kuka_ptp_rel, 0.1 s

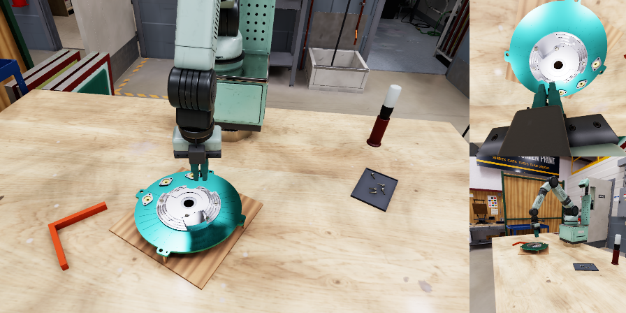R joints -7 40 -5 112 5 35 -10, 420 -10 146, -12 -1 -99, 15 -99 -1, 8. Camera 916 107 600, -78 -6 -62, -11 99 3

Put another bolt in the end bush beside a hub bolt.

PTP_REL {A1 1.71, A2 3.02, A3 -0.70, A4 -4.12, A5 -0.59, A6 4.04, A7 -0.86}
GRIP(0.0)
